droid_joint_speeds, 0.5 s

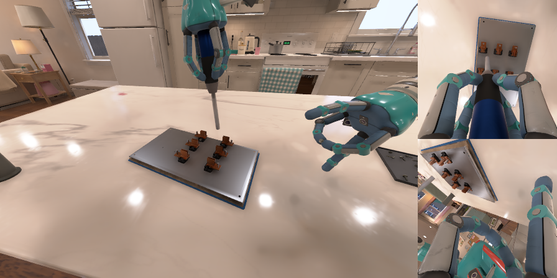R joints 26 45 -20 103 103 -83 -156, 391 -180 109, -17 80 -57, -98 -20 0, 0, tips 0 -5 110, 83 0 119, 0 6 110, -75 0 122. L joints 89 29 -66 78 -85 89 -83, 497 31 210, -4 -16 -99, -85 -51 12, 23, tips 0 19 122, 18 0 121, 0 -18 121, -19 0 122. Torso joints 410. Base. Camera 166 7 261, 83 7 -56, 8 -100 0

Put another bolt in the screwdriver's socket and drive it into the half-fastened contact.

[0.00, 0.00, 0.00, 0.00, 0.00, 0.00, 0.00, 1.00, 0.000, 0.000, 0.000, 0.000, 0.000, 0.000, 0.000, 0.000, 0.000, 0.000, 0.000, 0.000, -0.18, -0.01, 0.30, 0.31, 0.18, -0.45, 0.77, 0.93, 0.000, 0.000, 0.000, 0.000, 0.000, 0.000, 0.000, 0.000, 0.000, 0.000, 0.000, 0.000, 0.000, 0.000, 0.000, 0.000]
